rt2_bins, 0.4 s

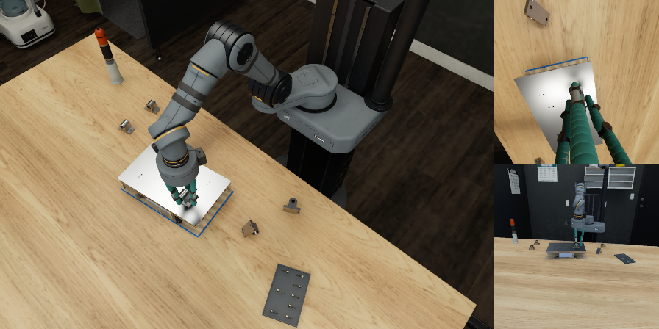R 569 -56 103, -1 0 -100, 77 64 -1, 34. Base. Camera 864 443 1080, -42 -38 -83, -67 74 0

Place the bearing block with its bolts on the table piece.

0 126 127 124 128 128 128 207 128 128 128
